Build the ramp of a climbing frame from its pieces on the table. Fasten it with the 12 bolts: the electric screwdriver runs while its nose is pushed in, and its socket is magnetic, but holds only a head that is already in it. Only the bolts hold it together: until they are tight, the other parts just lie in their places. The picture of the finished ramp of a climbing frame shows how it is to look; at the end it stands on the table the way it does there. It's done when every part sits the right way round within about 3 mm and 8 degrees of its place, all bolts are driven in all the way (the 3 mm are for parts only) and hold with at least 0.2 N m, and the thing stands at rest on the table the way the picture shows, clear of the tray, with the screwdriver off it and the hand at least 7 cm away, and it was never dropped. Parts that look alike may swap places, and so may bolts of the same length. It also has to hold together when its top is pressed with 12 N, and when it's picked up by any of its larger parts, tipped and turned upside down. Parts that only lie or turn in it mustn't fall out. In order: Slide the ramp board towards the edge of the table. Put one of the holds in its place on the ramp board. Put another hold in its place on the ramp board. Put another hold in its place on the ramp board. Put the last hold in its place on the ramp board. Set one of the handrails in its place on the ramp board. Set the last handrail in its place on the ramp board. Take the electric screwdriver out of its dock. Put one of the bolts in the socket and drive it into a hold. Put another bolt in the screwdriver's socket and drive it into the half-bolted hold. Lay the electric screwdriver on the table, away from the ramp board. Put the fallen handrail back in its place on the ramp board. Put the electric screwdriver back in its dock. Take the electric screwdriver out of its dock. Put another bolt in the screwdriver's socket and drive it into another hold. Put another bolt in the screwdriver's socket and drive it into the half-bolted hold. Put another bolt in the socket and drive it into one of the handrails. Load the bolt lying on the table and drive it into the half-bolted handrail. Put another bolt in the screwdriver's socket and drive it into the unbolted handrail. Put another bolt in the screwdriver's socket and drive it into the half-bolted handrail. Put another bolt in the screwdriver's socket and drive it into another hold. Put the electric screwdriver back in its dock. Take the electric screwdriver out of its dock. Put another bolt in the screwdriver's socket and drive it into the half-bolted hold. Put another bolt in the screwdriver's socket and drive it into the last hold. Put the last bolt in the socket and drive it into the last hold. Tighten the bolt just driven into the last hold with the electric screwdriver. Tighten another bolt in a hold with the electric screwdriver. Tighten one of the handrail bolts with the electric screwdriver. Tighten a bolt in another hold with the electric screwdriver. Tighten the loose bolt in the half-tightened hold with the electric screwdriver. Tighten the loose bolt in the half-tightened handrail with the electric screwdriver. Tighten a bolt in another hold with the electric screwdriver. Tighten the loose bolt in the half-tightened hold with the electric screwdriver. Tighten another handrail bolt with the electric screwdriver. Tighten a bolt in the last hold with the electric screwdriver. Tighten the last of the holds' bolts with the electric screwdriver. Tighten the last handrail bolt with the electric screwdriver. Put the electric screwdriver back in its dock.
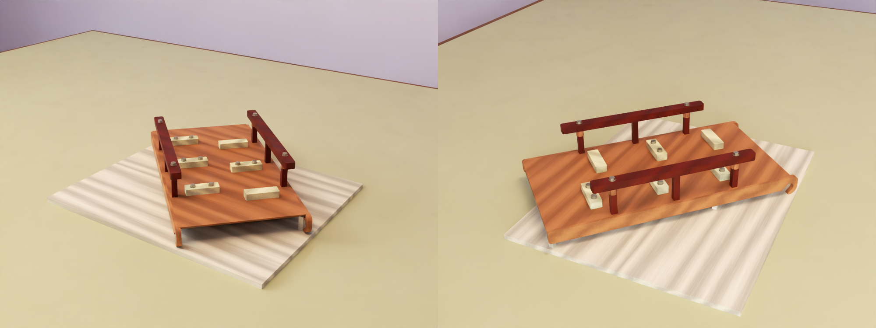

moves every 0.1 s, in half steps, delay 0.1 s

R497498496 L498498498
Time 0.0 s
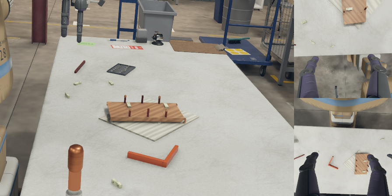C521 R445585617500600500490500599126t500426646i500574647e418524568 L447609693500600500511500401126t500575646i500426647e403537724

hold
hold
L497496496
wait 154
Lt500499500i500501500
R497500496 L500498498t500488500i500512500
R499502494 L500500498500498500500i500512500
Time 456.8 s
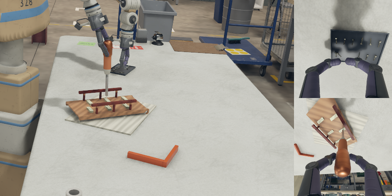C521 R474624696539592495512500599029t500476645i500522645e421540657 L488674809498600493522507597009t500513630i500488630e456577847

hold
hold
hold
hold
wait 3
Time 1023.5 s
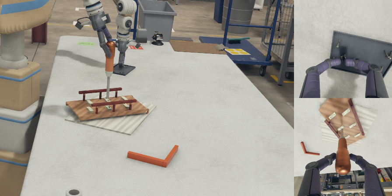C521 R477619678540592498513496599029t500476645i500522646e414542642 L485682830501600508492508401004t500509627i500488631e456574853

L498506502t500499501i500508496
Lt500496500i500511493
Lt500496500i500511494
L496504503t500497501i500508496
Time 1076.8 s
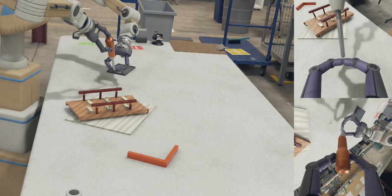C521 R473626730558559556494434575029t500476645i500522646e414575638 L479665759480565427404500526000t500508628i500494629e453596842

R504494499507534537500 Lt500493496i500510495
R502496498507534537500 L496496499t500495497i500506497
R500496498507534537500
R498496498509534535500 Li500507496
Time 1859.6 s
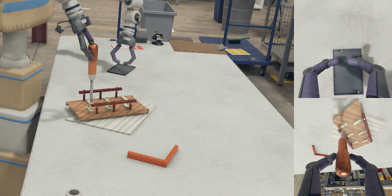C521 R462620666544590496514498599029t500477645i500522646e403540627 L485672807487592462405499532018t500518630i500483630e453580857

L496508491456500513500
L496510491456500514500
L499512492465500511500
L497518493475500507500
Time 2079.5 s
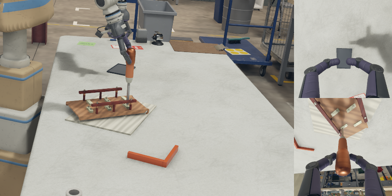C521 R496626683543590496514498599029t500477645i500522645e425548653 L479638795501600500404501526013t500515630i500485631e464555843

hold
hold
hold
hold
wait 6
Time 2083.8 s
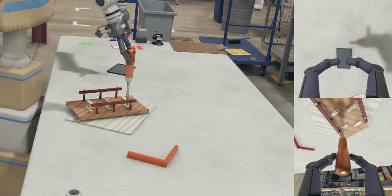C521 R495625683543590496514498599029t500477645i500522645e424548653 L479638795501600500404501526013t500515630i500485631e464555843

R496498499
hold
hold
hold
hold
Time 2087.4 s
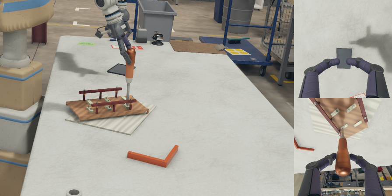C521 R496626683543590496514498599029t500477645i500522645e425548653 L479638795501600500404501526013t500515630i500485631e464555842

R496508499
hold
hold
hold
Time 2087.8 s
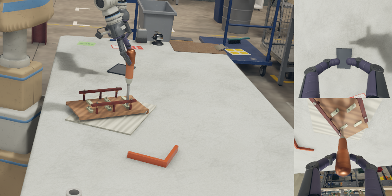C521 R496627683543590496514498599029t500477645i500522645e425549653 L479638795501600500404501526013t500515630i500485631e464555842

R495506497
hold
hold
hold
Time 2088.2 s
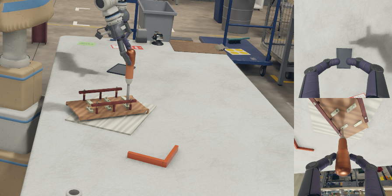C521 R496627683543590496514498599029t500477645i500522645e425549653 L479638795501600500404501526013t500515630i500485631e464555842

hold
hold
R494506499
hold
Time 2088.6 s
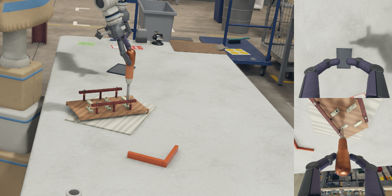C521 R496627683543590496514498599029t500477645i500522645e425549653 L479638795501600500404501526013t500515630i500485631e464555842

hold
R496506499
hold
hold
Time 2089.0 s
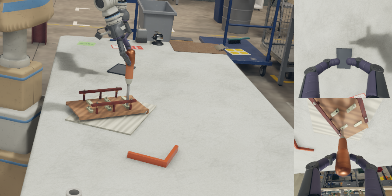C521 R495627683543590496514498599029t500477645i500522645e425549653 L479638795501600500404501526013t500515630i500485631e464555842

hold
R495506497
R495504497
R495498497
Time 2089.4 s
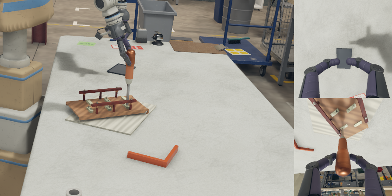C521 R495627683543590496514498599029t500477645i500522645e425549653 L479638795501600500404501526013t500515630i500485631e464555842

R496494499
hold
hold
hold
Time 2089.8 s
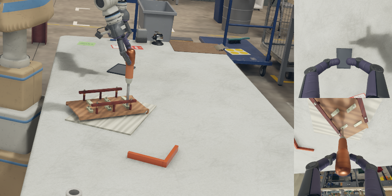C521 R495626683543590496514498599029t500477645i500522645e425549653 L479638795501600500404501526013t500515630i500485631e464555842

hold
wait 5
R496480499
R493452497
R496446499t500523490
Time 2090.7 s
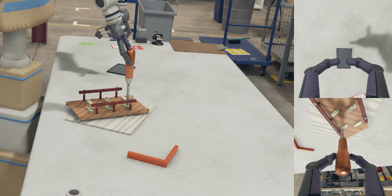C521 R495626683543590496514498599029t500477645i500522645e425548653 L479638795501600500404501526013t500515630i500485631e464555842

hold
R498490500
R498496498
hold
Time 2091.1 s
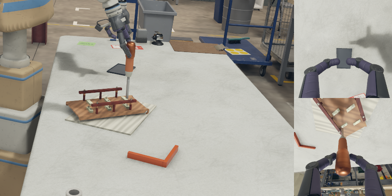C521 R495620683543590496514498599029t500477645i500522645e424545653 L479638795501600500404501526013t500515630i500485631e464555843

hold
hold
hold
hold
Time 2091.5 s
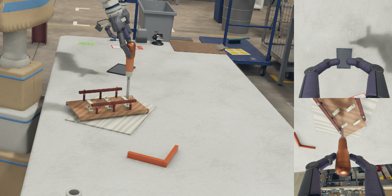C521 R495620683543590496514498599029t500477645i500522645e424545653 L479638795501600500404501526013t500515630i500485631e464555843

hold
hold
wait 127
Lt500501502i500499501
Lt500511509i500489509
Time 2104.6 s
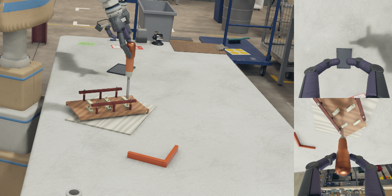C521 R495620683543590496514498599029t500477645i500522645e424545653 L479638795501600500404501526013t500515630i500485631e464555843

Lt500531517i500468517
Lt500549515i500451515
Lt500545506i500454506
hold
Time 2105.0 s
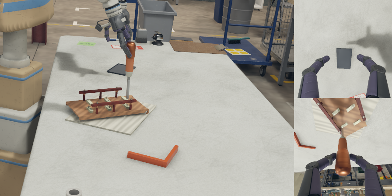C521 R495620683543590496514498599029t500477645i500522645e424545653 L479638795501600500404501526092t500555649i500447649e464555843

Lt500512498i500487498
Li500495499
hold
hold
hold
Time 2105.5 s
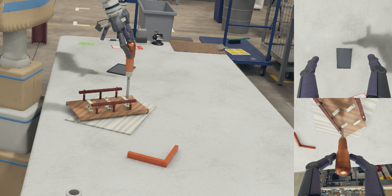C521 R495620683543590496514498599029t500477645i500522645e424545653 L479638795501600500404501526126t500575646i500426647e464555843

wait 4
Lt500492500i500508500
L500496498500502500500t500488500i500512500
L499498492498506498500i500511499e501488494
Re501496506 L499496484493516497500t500492499i500510499
L501496471489526494500t500494499i500511499e500480498
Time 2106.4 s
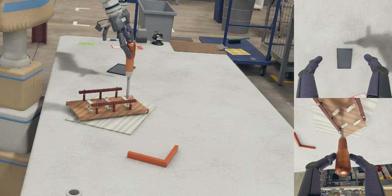C521 R495620683543590496514498599029t500477645i500522645e424545653 L479638794501600500404501528109t500564647i500438647e464554842

L504496458482538491500t500494500i500512500
L505498450479548488500t500494500i500513500e498496502
L504498444477552486500t500493500i500513500
L503496440476554482500t500492500i500511500
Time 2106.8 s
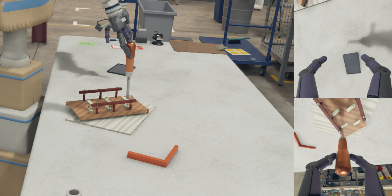C521 R495620683543590496514498599029t500477645i500522645e424544653 L480638786505599488414510550088t500556646i500451646e463552843

L503498438478554480500t500492500i500505500
L502498436477554476500t500492500i500503500
L505498438479552474500t500492500
L503500440480552471500t500503500i500502500
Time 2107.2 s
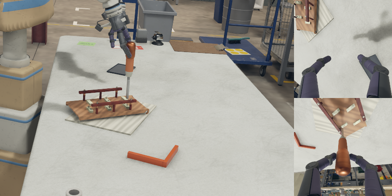C521 R495620683543590496514498599029t500477645i500522645e424544653 L482638773510595470442530576069t500546646i500460646e463555844

L503500440480550469500t500495499i500514498
L503500438480550469500t500485498i500525495
L503498440481548465500t500476496i500532491
L503498442483546463500t500500501i500489502
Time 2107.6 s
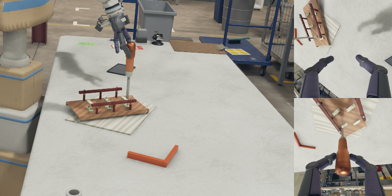C521 R495620683543590496514498599029t500477645i500522645e424544653 L483639760515587453480549585049t500538645i500473645e463560844

L501498443482546461500
L501500441484544458500
L503500438484542456500
L503500438485540454500
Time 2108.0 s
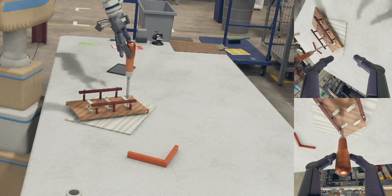C521 R495620683543590496514498599029t500477645i500522645e424544653 L484638748519576438522558578055t500537646i500465647e463566843

L505500440485538452500
L505502440484536450500e504536477
L503502442486532450500
L501502443488532447500
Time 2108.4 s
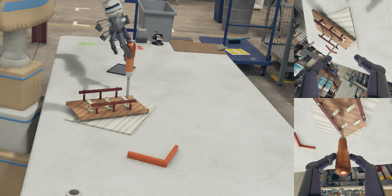C521 R495620682543590496514498599029t500477645i500522645e424544653 L486639735523562425560552561059t500538646i500462647e464573839

L503500440488530445500
L505500440488526445500
L505500438488524445500
L504498444488520449500
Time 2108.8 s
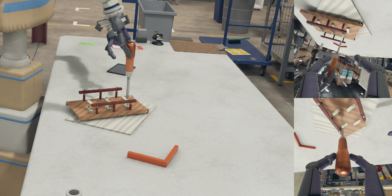C521 R495620682543590496514498599029t500477645i500522645e424544653 L487639722526546415586528542059t500538646i500462647e464581832

L502498457490516457500
L500498469494510469500e498520466
L497500482497506482500
hold
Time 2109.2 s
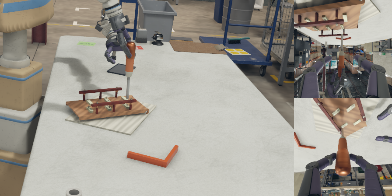C521 R495620682543590496514498599029t500477645i500522645e424544653 L488639713527533410595503530059t500538646i500462647e463587825

L498498498499500496500
L498496500500500498500
hold
hold
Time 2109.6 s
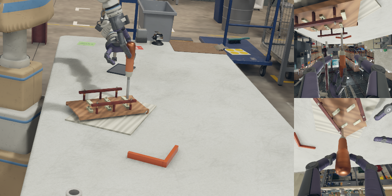C521 R495620682543590496514498599029t500477645i500522645e424544653 L488639712528531409596499529059t500538646i500462647e463588824

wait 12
R493496497502500498500
R483502487506500491500
R473508477513500483500
R465512468518500476500
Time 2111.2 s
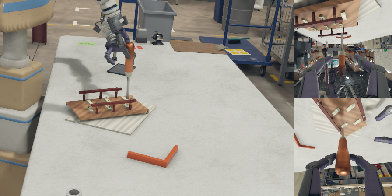C521 R494620681547588499513495599029t500477645i500522645e422544650 L489639712527531409596500529059t500538646i500462647e463588824

R461514465521500474500
R461516469520500476500
R464518472518500476500 L498498500
R474512481515500483500
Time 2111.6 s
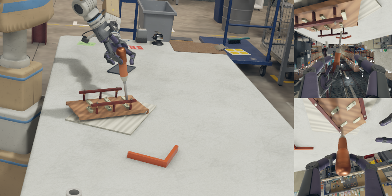C521 R487624675561578510511479597029t500477645i500522645e410552631 L488639712527531409596500529059t500538646i500462647e463588824

R482506489508500490500
R491498498503500495500
R496498503
hold
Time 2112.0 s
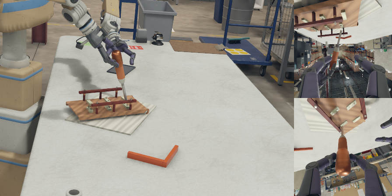C521 R484626672567573514510473596029t500477645i500522645e403557623 L488639712527531409596500529059t500538646i500462647e463588824

hold
hold
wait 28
R498500502
R498506502500500498500
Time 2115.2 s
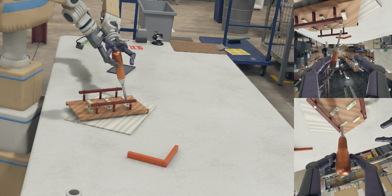C521 R484626673566573514510473596029t500477645i500522645e403557623 L488639712527531409596500529059t500538646i500462647e463588824

R498510502499500496500
R498508502
R498504502
R498502502
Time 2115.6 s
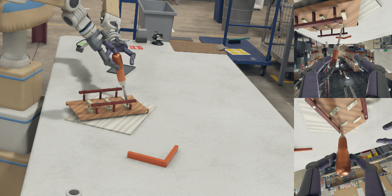C521 R485628673568572513510473596029t500477645i500522645e403559623 L488639712527531409596500529059t500538646i500462647e463588824

Rt500523491
R503500506498500502500
R515496513492500512500
R527490523487498519500
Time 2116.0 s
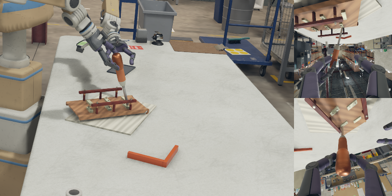C521 R485628673567573513510473596029t500477645i500522645e403560623 L488639712527531409596500529059t500538646i500462647e463588824

R534488530484500525500
R537488532483500528500
R535490532481500528500
R530494529482500526500
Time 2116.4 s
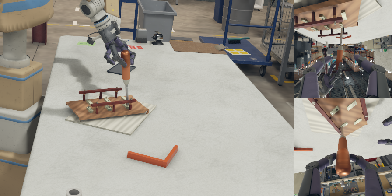C521 R492626678553585505512486598029t500477645i500522645e415553636 L488639712527531409596500529059t500538646i500462647e463588824

R523496524486500521500
R514498518490500514500
R504504509
R498508502
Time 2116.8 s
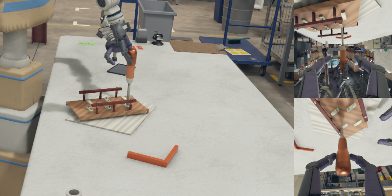C521 R497626682542591498513497599029t500477645i500522645e425549653 L488639712527531409596500529059t500538646i500462647e463588824

R496510499
R496510499
hold
hold
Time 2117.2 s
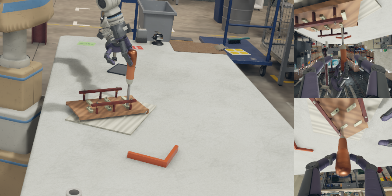C521 R497627682542591497513497599029t500477645i500522645e425550654 L488639712527531409596500529059t500538646i500462647e463588824

hold
R496502499
R496496501
R496494501
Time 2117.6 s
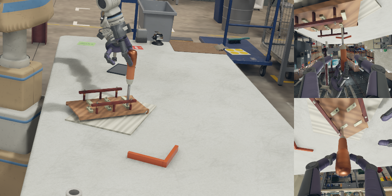C521 R497627682542591497513497599029t500477645i500522645e425550654 L488639712527531409596500529059t500538646i500462647e463588824

hold
hold
hold
hold
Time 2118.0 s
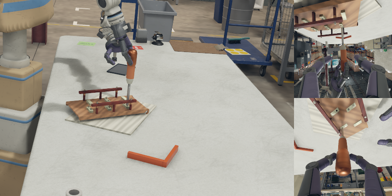C521 R497626682542591497513497599029t500477645i500522645e425550654 L488639712527531409596500529059t500538646i500462647e463588824

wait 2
R498498498
Re502496510
Le501500496
hold
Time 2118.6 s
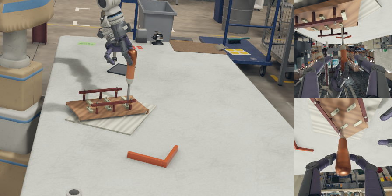C521 R497627682542591497514497599029t500477645i500522645e425549654 L488639712527531409596500529059t500538646i500462647e463588824

hold
R496498501
hold
hold
